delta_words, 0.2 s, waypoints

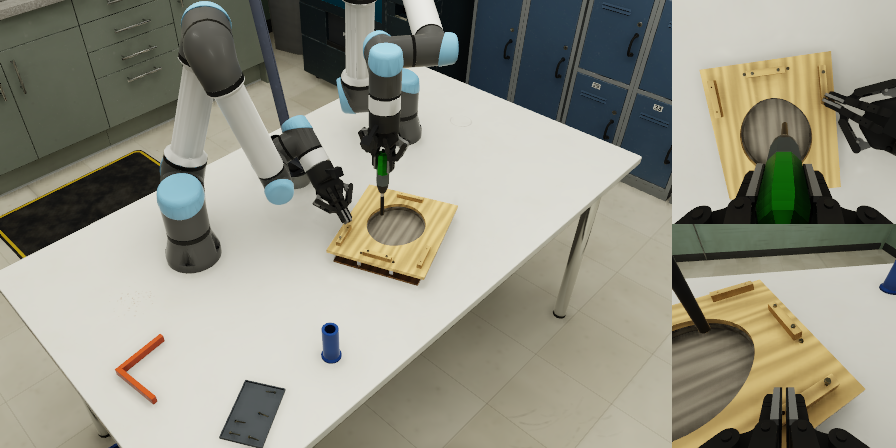R -11 1108 1332, 46 61 -65, -82 0 -58, 3. L 91 926 1316, 0 100 -2, -85 1 52, 30. Camera 1202, -2 65 76, 100 3 0

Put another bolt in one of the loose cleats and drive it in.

R down 12 away 2 tipnear 2 ccw 1 tipright 1 open 3 L left 45 up 2 near 16 tipaway 0 close 12
